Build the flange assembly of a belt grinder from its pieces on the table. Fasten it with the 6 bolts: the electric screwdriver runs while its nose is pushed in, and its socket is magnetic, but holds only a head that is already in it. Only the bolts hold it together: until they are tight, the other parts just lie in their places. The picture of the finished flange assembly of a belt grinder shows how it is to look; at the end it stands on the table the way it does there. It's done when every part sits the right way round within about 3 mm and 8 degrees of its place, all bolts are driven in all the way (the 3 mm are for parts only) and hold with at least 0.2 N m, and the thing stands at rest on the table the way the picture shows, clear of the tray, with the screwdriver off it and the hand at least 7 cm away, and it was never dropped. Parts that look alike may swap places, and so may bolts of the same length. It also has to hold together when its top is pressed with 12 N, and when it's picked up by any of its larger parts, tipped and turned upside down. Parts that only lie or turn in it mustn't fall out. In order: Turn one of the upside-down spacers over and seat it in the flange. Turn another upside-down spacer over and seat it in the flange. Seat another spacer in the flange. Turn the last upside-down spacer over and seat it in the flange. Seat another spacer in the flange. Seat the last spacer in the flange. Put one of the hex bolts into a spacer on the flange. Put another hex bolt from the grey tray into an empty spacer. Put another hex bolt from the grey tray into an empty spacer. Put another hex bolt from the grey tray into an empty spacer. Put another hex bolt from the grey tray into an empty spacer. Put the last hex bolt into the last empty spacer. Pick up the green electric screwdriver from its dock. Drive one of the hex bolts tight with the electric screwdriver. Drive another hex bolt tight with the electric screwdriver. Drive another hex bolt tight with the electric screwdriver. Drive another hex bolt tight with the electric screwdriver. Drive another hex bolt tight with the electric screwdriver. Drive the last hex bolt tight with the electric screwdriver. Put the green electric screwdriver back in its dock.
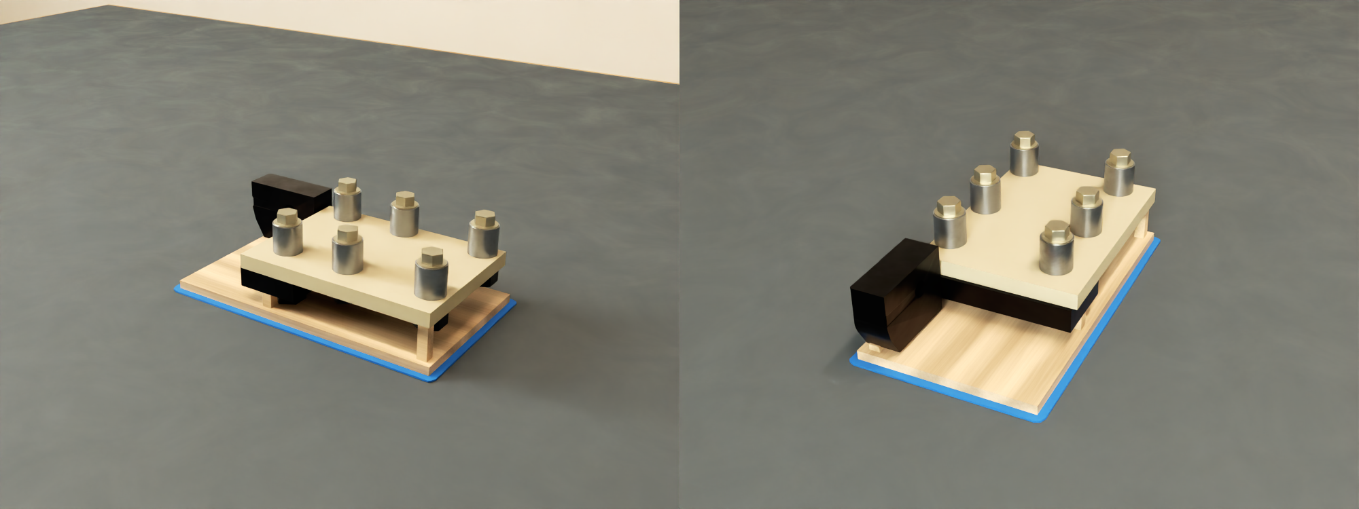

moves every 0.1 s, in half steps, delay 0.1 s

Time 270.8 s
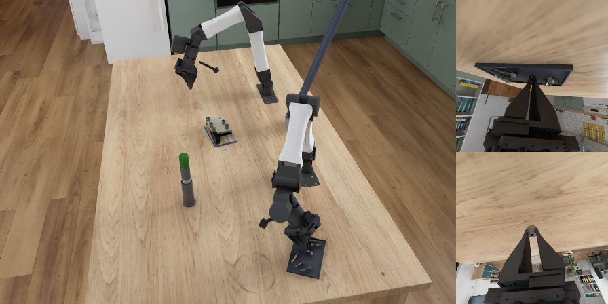C537 R446751705464593491518497402015 L553765471553573457560504580005

R547490395500464500500
R552492398500464500500
R559494404500464500500
R567492407500462500500
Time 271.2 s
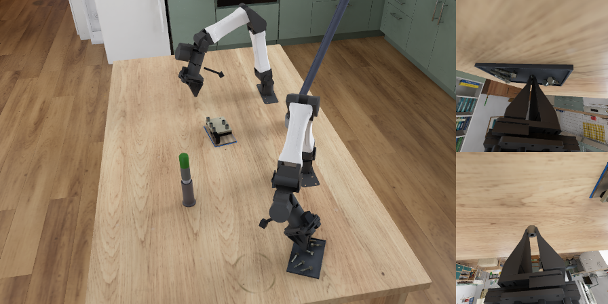C537 R454750684468593482541497409015 L553765471553573457560504580005

R570492410498462502500
R574492412498462502500
R577496419497464504500
R576500425497466504500
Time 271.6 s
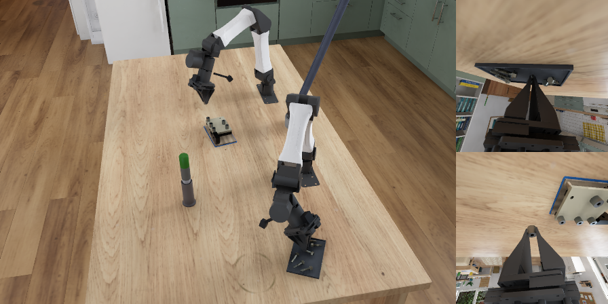C537 R467749666473593474562496422015 L553765471553573457560504580005

R571508440498470502500
R561516451498474502500
R545528468500480500500
R525538485
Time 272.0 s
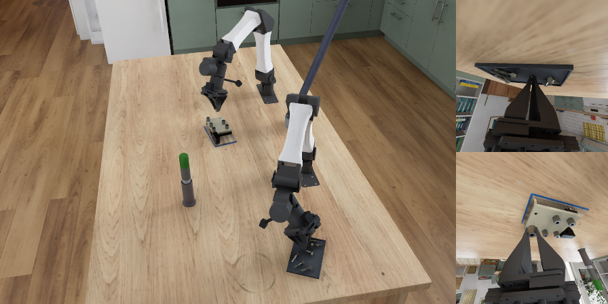C537 R480752655478592469576496435015 L553765471553573457560504580005

R511534494500496500500
R504526499
R500516500502500498500
hold
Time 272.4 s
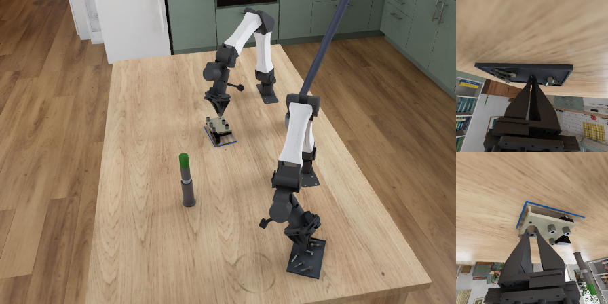C537 R482756654478592468577496437015 L553765471553573457560504580005

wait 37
R500506500
R500512500502496500500
R498516500502494500500
R496508499500494502500
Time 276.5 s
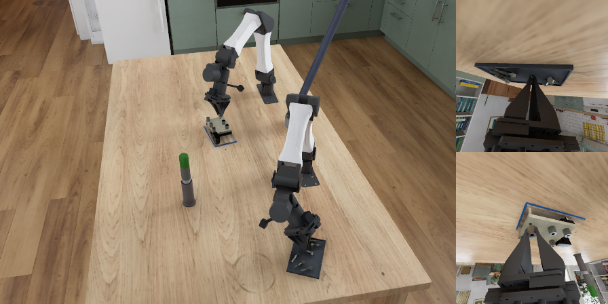C537 R482757654479593468578497438015 L553765471553573457560504580005

R498498498497496504500
R500508500502498500500
R504520503505498497500
R502522502505498497500
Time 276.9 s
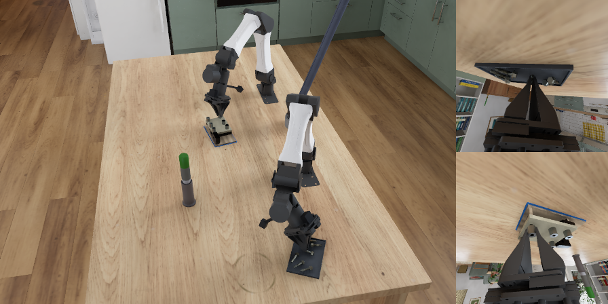C537 R481758654479592468579497439015 L553765471553573457560504580005

R502514502
hold
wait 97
R502512502502498498515
L497486504502502500500
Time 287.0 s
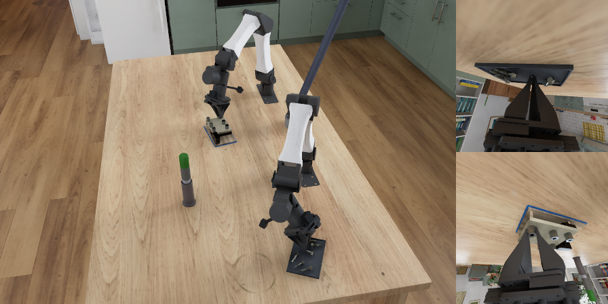C537 R482759654480593469579497439015 L553765471553573457560504580005

R502510500 L487454502500504502500
L470432506498512500500
L449426512494522497500
R500486498500500500500 L427434520493532495500
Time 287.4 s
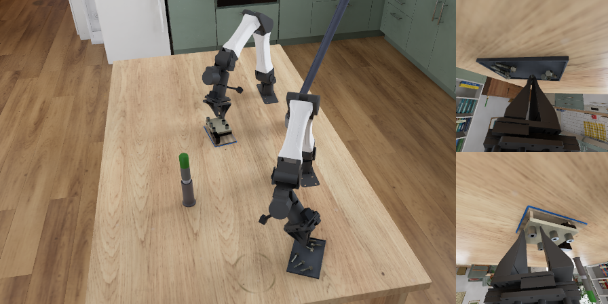C537 R482760654480593470580497439030 L551760473552574457562502578005

R499454496498500502500 L417446527491536494500
R497432485495502495500 L414460532491538492500
R494428468490506488500 L419472541494538491500
R493434450485510481500 L421476548494540491500
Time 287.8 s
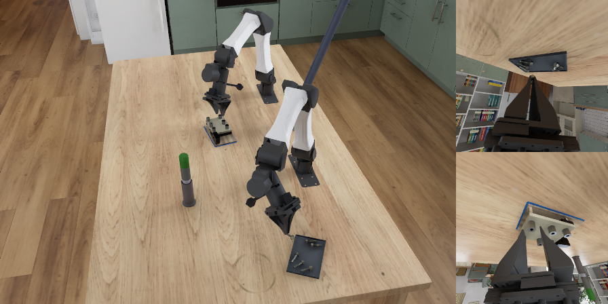C537 R482752653482593469579495439030 L533750478541570442580502560005

R491450439483512474494 L422474554493540493500
R495460434481512470500 L426474557491540492500
R495464432482512466500 L427474559491540492500
R497464432482512466500 L431476562491540492500
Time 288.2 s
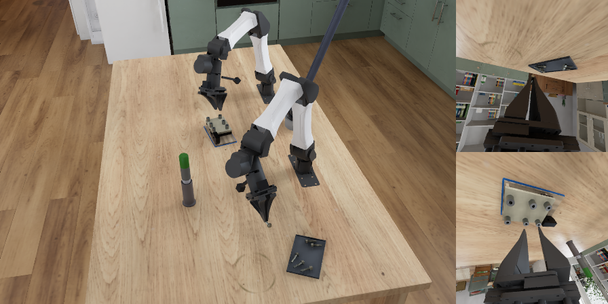C537 R480742641494591458572474436024 L518746489527566430593500536005

R495462432483512464500 L434478565489540494500
R496462436483512464500 L440478568489540494500
R495462440483512464500 L446480569489540494500
R497464444483510462500 L448480569489540494500
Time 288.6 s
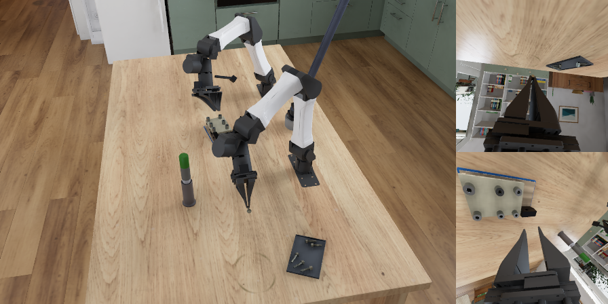C537 R480734628511584447559452435024 L505743502510562422599496509005

R496466448485510462500 L453480572489540494500
R497470453487510463500 L457478573489538496500
R501470455486508465500 L461480576489540496500
R506476456488506467500 L465482577489540496500
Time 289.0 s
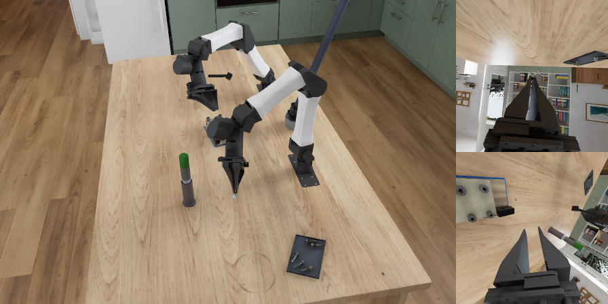C537 R479728619524575438544435438024 L497740515493557418599493486005

R515484456487504471500 L471484578489540496500
R519492465490502480500 L475484579486538497500
R527498475494500489500 L480486580486538497500
R528506483499500494500 L484488581488540500500
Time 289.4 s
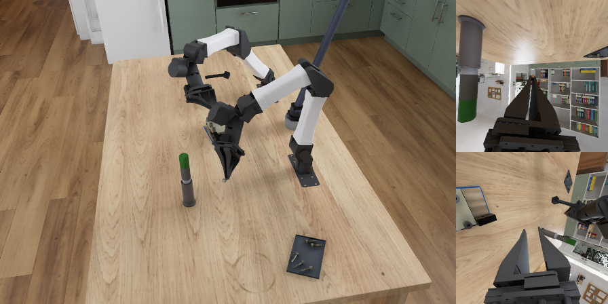C537 R481723612534564431530423443024 L490738530472553420591489461005

R522506492 L487488579488540500500
L491488578486540499500
R506484499 L493488578486538499500
L499490577487538502500
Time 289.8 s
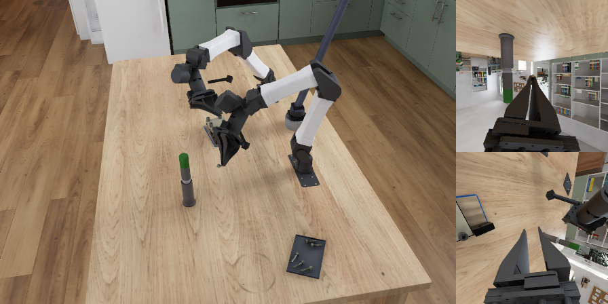C537 R484726609536564432527423442024 L487735548449547427575483436005

L503492578487538502500
L510494575487540502500
L512494576487540504500
L515494572487538504500
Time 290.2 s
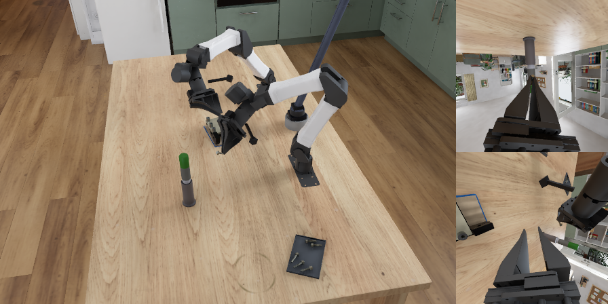C537 R485726609536563432527423443024 L487734561434542438559479422005

L515494570487538504500
L518496567487538506500
L522498567487540506500
L526500564489538506500
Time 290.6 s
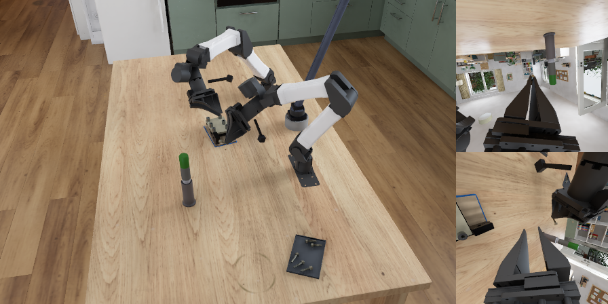C537 R485726609536563432527423443024 L491734577417536457534472410005

L530498565489538506500
L531500559488538508500
L532500557488538508500
L530502555490538508500
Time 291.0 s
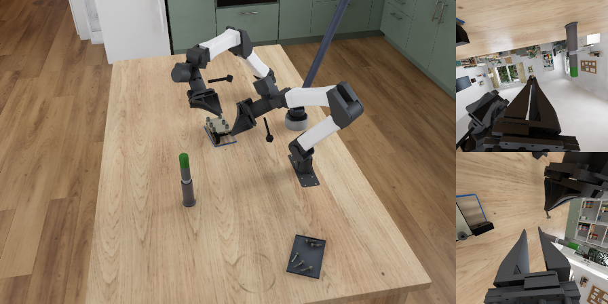C537 R485726609536563432527423443024 L496733588408531476514467407005

L526502556493538507500
L512504553493534507500
L494504550491528504500
L476496538495518503500
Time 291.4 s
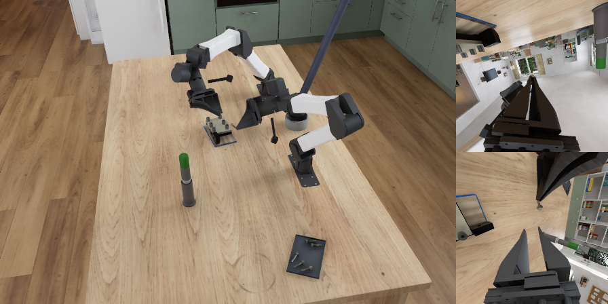C537 R485726609536563432527423443024 L500734599403526497493462408005

L466488526499510504500
L467484514
L476484510
hold
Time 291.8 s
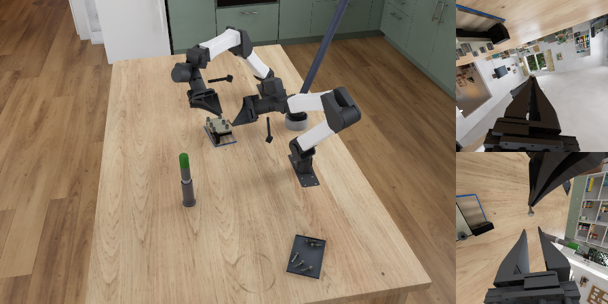C537 R485726609536563432527423443024 L495733604403524504486459410005

L493488505
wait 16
R504488499
R509494496
R516502491
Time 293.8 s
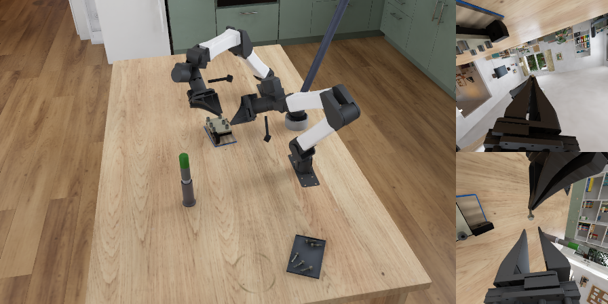C537 R485726609536563432527423443024 L494733604403524504486459410005

R523508488
R523508486500500502500
R521504488
R516502491
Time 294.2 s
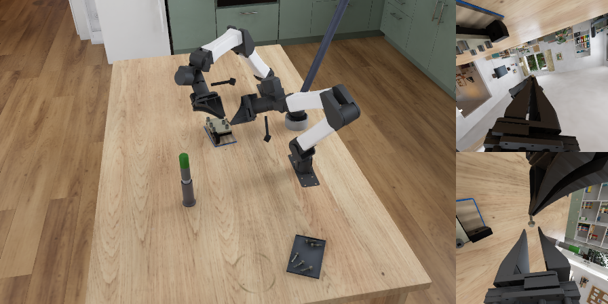C537 R488729607537563432527423443024 L494733604403524504486459410005

R511500494
R507498495
hold
hold
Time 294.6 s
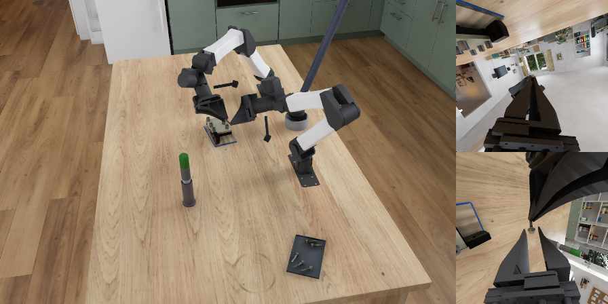C537 R490730606537563432527423443024 L494733604403524504486459410005

hold
R502490500498502502484
hold
L495492503502500502500
hold
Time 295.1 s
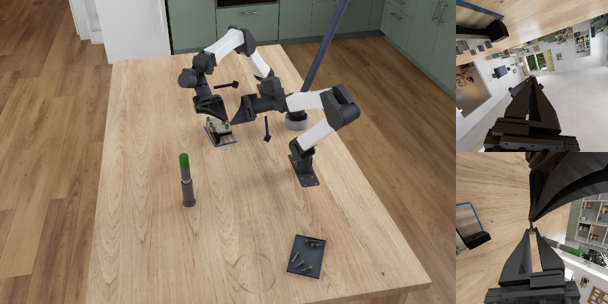C537 R490730606536563431527422443013 L494733604403524504486459410005

hold
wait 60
L495492503502500502514
L495492503502500502513
R504490499500500502500
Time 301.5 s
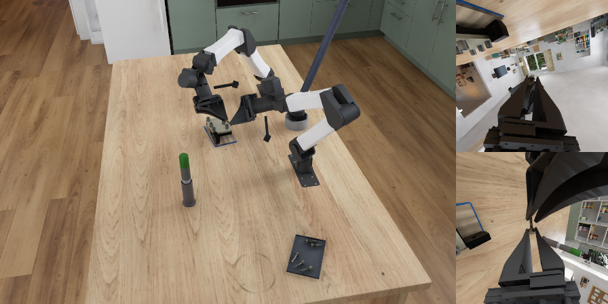C537 R490730606536563431527423443013 L494732604403524504486459410018

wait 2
R500488500
L500492502
L523500498500500500500
L547504491501498496500
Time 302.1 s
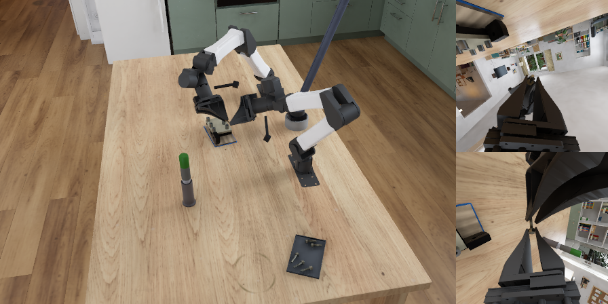C537 R490731606536563432527423442013 L494732605403524504486459410018

L557502480503494496500
R498488502 L547498466505488495500
R482488511501500504500 L523498454510478492500
R467488522503500507500 L502500447512470488496
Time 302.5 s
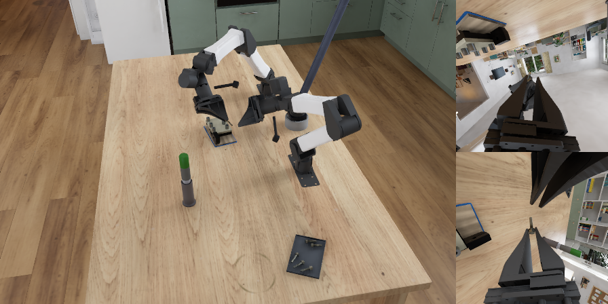C537 R490731606536564432527423442013 L503733601404527501488461408018

R470490529505496517500 L490500447514466489500
R484502531509494528500 L488498447514464489500
R492512533512492535500 L490500445516464489500
R489510535511492537500 L492500447516464489500
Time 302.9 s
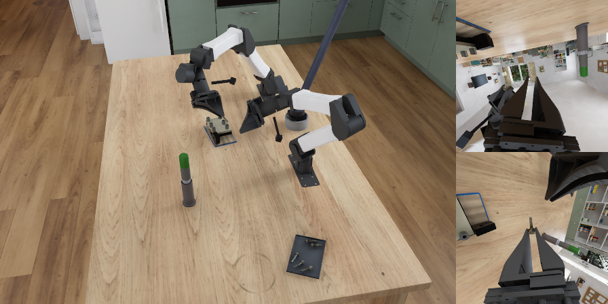C537 R486729610531569435536428441013 L503734591408535484505469405014

R490504533511490537500 L494502448516464489500
R492502533511488537500 L494502448516464489500
R490502531511488537500 L498504449516464491500
R486506530513488537500 L499504451516462491500
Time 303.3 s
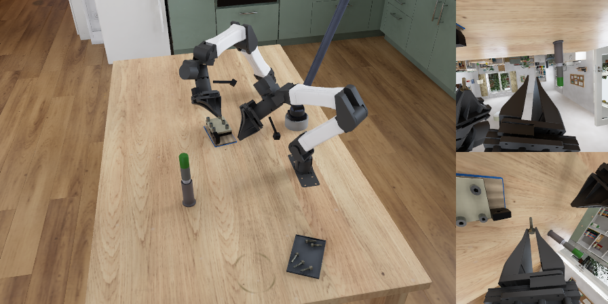C537 R483733616517580442555443438013 L501735580417544466526478406014

R484508528513488537500 L501504451518462491500
R484508530513486537500 L501502451518462493500
R486508530514486535500 L501502451518464493500
R486506530514488535500 L501504453518464493500
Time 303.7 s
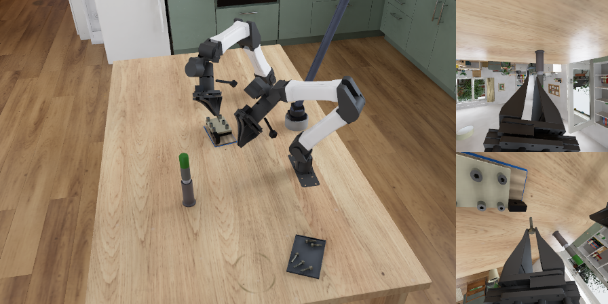C537 R480736622502587451571464439013 L501736571430553452548486414014

R486504528516488534500 L503504454517464495500
R484506528516488534500 L505504454517462497500
R486514522513488527500 L505504454519462498500
R490524518508490520500 L505506454519462498500
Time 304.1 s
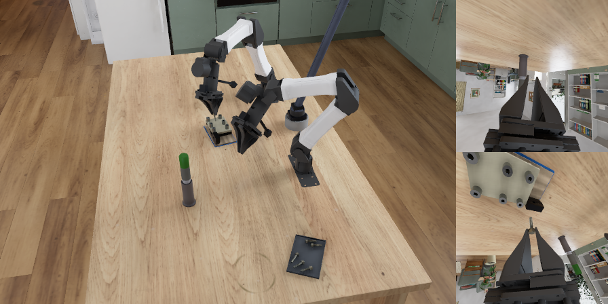C537 R477739627486591461581488442013 L502737561444560443567492426014

R496528509504494513500 L505506452519462498500
R499526504 L507504452516464499500
R500514498 L507504452518462499500
R500504498 L509506453518462499500
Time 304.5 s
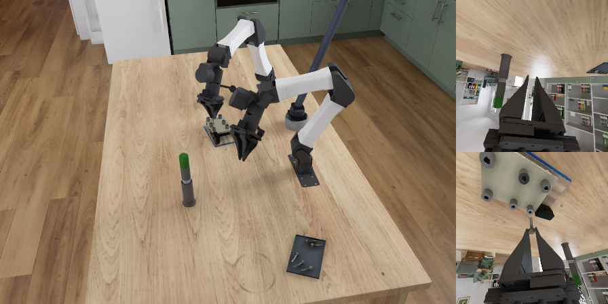C537 R476746630480592465583497445013 L503739551462569438585499447014

R500496498 L509506453518462501500
L511506451518462503500
L513506452518464503500
L513506452518464503500
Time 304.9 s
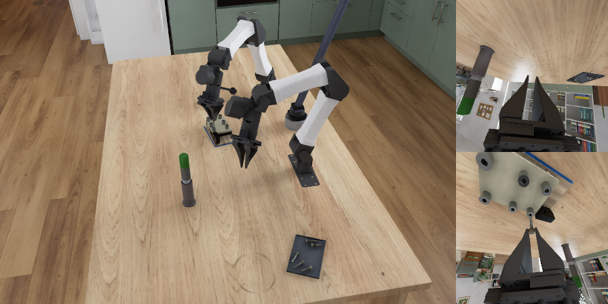C537 R476747630480592465583497445013 L505740542475575438594504467014

L515506452516462503500
L516506450515462505500
L520506451517462505500
L520504451517462505500
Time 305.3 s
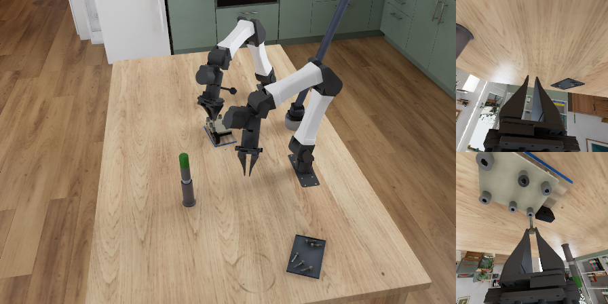C537 R476747630480592465583497445013 L508742533488580442599509492014

L522504451515462505500
L522506449515462507500
L524508450515462507500
L526506450515462507500
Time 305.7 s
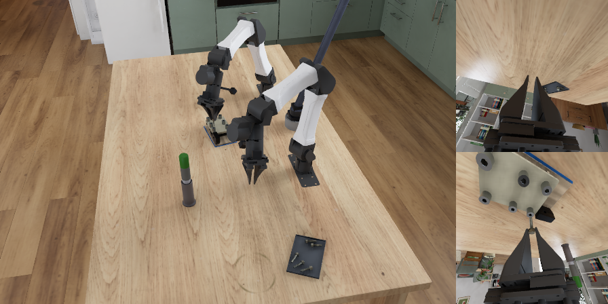C537 R476747630480592465583497445013 L513744522500586450597512521014

L528506452515462509500
L530504451513460509500
L532506451513462509500
L534504450513462509500
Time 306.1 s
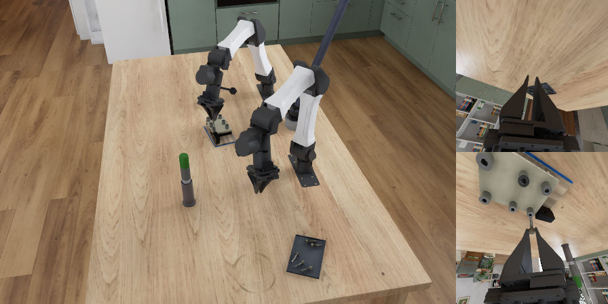C537 R476747630480592465583497445013 L518745513506590457589514543014

L536506450513462509500
L538506450513460509500
L540506451512460511500
L544506451512462511500
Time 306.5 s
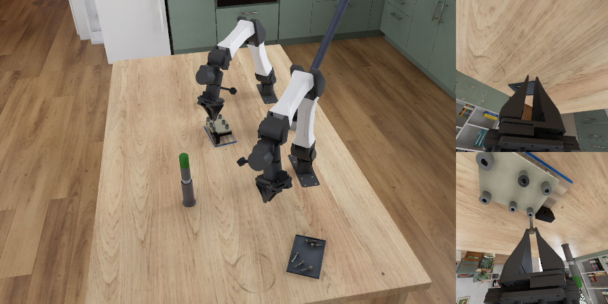C537 R476747630480592465583497445013 L525746504511593466575514565014

L546508452512462511500
L550510455512462511500
L552510455510460510500
L553510455510460510500
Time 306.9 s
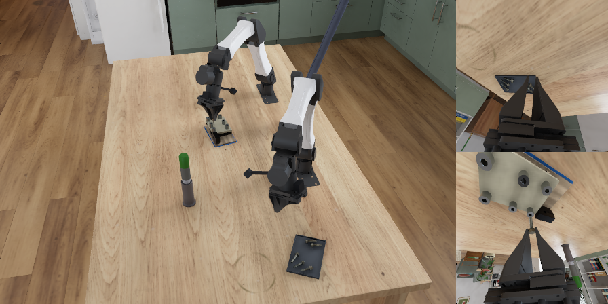C537 R476747630480592465583497445013 L535748494512597477553513584014

L555512456510460510500
L559512458510462510500
L563514461510462510500
L564514462510460510500
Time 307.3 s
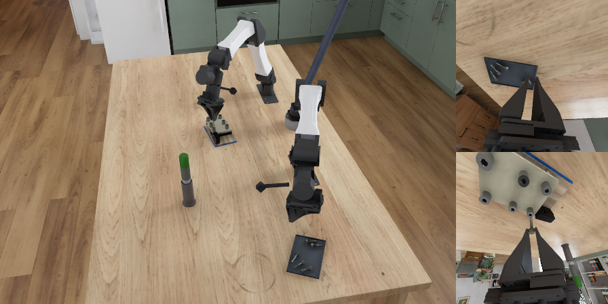C537 R476747630480592465583497445013 L546750485510598486529510595014

L566518464510462510500
L566520466508462512500
L561524469506466509500
L554530476506470509500
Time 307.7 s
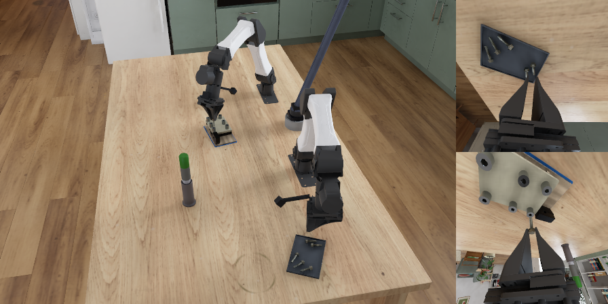C537 R476747630480592465583497445013 L557752479507600493507507600014

L535538486505480507500
L521542496505488505500
L510532500
L504524503
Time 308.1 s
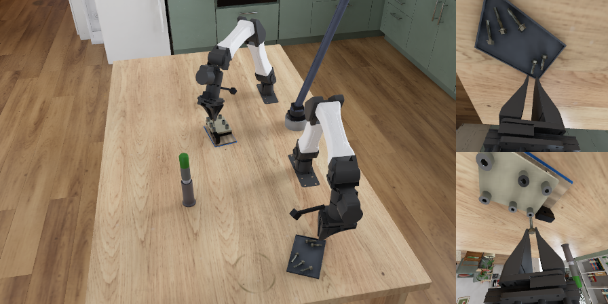C537 R476747630480592465583497445013 L565758476504600496492504600014

L501516504
hold
hold
hold
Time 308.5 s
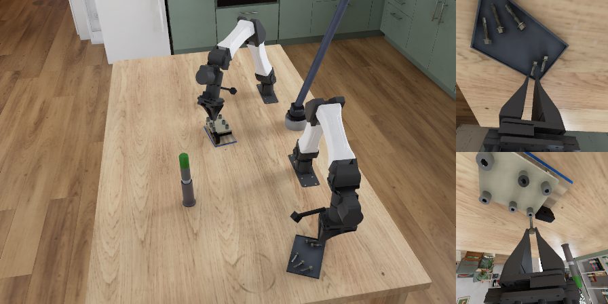C537 R476747630480592465583497445013 L565760476504600496492504600014

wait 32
R500494498 L500512502
R498500498500498502500 L496522501502500500500
R498508500 L494534501502500498500
R498512498 L495540503
R500516498 L493540503
